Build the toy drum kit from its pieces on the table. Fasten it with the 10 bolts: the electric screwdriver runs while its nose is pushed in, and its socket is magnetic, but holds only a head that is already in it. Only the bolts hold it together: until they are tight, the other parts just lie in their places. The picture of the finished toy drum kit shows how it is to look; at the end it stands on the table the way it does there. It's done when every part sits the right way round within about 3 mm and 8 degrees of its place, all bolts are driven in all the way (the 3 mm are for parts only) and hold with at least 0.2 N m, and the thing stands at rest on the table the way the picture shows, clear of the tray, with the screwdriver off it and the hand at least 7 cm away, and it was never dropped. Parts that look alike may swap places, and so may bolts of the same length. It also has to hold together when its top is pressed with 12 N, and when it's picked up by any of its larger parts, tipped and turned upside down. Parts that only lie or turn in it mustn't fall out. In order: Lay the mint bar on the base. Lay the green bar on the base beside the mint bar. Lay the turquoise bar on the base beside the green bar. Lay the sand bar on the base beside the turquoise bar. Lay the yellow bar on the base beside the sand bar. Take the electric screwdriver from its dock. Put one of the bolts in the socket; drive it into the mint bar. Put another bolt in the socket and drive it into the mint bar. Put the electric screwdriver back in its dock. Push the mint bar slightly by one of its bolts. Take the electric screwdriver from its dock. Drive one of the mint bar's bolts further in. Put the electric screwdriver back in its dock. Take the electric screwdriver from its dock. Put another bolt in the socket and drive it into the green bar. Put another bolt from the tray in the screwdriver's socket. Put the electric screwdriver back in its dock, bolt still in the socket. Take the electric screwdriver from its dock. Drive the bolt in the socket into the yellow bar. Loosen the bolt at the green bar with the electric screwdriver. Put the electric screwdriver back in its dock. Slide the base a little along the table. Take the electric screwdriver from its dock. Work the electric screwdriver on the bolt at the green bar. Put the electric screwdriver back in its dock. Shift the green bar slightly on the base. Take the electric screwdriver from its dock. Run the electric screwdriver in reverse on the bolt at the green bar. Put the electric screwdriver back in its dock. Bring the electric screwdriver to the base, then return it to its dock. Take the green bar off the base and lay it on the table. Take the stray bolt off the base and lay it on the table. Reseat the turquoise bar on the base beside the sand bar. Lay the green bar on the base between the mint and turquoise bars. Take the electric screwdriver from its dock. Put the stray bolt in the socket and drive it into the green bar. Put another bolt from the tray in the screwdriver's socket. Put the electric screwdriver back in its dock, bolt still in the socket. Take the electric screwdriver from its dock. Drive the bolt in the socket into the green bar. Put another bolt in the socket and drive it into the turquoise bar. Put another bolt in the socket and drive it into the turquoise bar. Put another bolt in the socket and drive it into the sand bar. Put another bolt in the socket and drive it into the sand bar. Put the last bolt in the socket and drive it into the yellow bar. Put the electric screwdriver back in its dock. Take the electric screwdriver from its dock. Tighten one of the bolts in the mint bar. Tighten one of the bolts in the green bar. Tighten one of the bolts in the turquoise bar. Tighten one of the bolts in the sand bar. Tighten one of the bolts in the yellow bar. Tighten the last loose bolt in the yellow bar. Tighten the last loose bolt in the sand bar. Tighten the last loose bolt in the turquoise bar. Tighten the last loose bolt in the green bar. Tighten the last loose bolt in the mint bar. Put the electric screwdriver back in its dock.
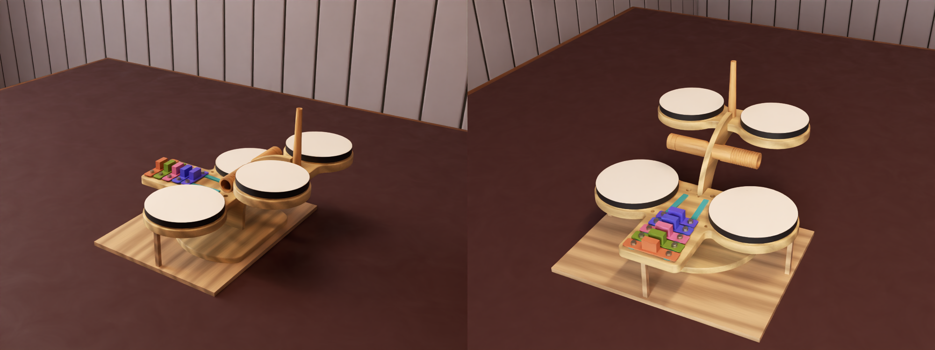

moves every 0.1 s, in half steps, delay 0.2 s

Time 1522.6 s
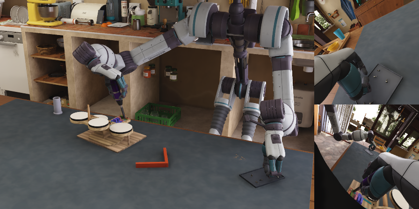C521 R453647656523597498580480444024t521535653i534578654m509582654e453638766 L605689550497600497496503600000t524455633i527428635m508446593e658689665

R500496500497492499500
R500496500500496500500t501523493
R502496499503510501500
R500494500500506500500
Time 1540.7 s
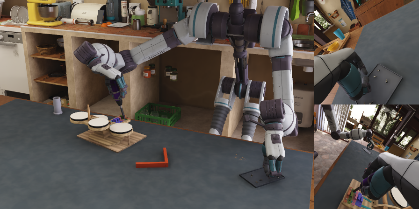C521 R453647657522597495580479444024t520535653i533578654m508582654e452637769 L605688550497600497496503600000t524455633i527428635m508446593e658689665

R498496501502504499500t501520494
R499494503498494501500
R500496500500498500500
R502496499502508499500t501521494
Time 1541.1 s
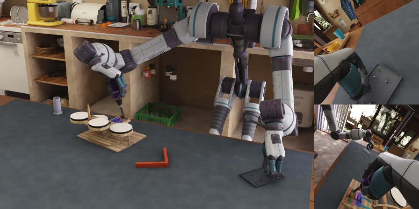C521 R453647657522597495579479442024t520535653i533577654m508582654e452637769 L605688550497600497496503600000t524455633i527428635m508446593e658689665

R500496500500506500500
R501496502498498501500
R500498500
R500498500500498500500
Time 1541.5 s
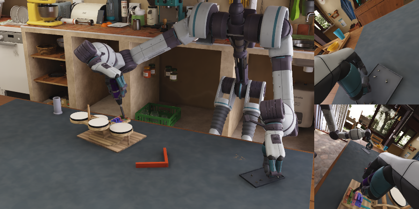C521 R453646657522597495578480441024t520535653i533578654m508582654e452637770 L605688550497600497496503600000t524455633i527428635m508446593e658689665

R500498500
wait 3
Rt502521494
hold
hold
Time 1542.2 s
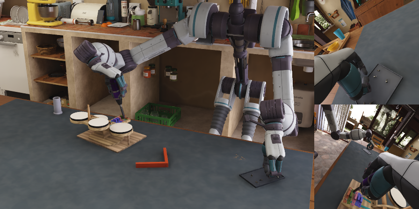C521 R453646657522597495578480441024t520535653i533578654m508582654e452637770 L605689550497600497496503600000t524455633i527428635m508446593e658689665

hold
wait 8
R500496500502504499500
R500494500503512501500
R500490500506526501500
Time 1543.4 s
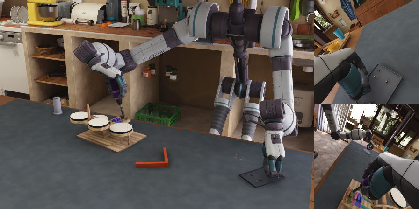C521 R453646657522597495578480441024t521535653i533578654m508582654e452637770 L605689550497600497496503600000t524455633i527428635m508446593e658689665

R498488501507538500500
R497484502510548501500
R498484501512552500500e494472558
R500484500512554500500i499493498
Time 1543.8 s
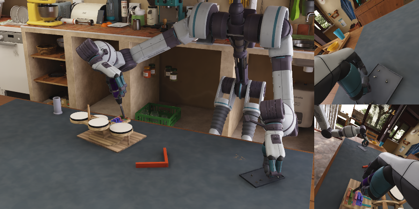C521 R452645657521598496561484422024t521535653i533578654m508582654e452634777 L605689550497600497496503600000t524455633i527428635m508446593e658689665

R502490499510554501500
R502494499510554501500
R502494499510554501500
R502494499512556500500
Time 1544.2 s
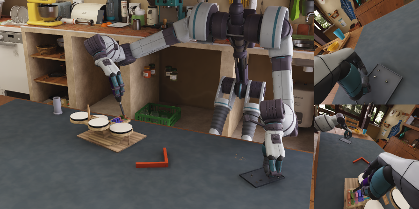C521 R452643657519598498527492404024t521535653i534578654m508582654e450628787 L605689550497600497496503600000t524455633i527428635m508446593e658689665

R501496497512558500500
R502496496510556501500
R501496497511554503500
R501496497513552502500
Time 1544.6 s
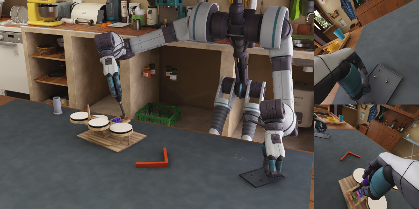C521 R452643657519598499491500400024t521535653i534578654m508582654e449622792 L605689550497600497496503600000t524455633i527428635m508446593e658689665

R501496497513554502500
R501496497513554502500
R501498497511554503500
R501498497513552502500
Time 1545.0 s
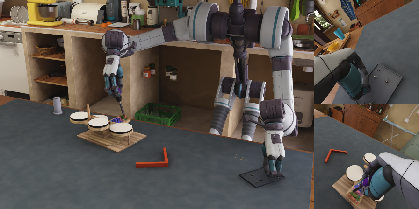C521 R453642656518598500454509412024t521535653i534578654m508582654e448621788 L605689550497600497496503600000t524455633i527428635m508446593e658689665

R499498498513554502500t501520494
R500496496513554502500
R501498497513550502500
R501498497512540500500e500512446
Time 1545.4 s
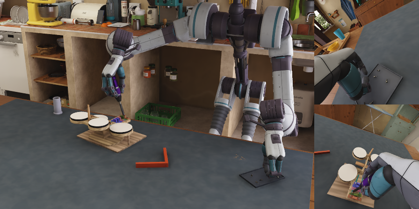C521 R452642656519598501424515437024t521535653i534578654m508582654e448625778 L605689550497600497496503600000t524455633i527428635m508446593e658689665

R499498498510530501500t501521494e494490464
R500496500506518501500e490482480
hold
R501498502503500501500
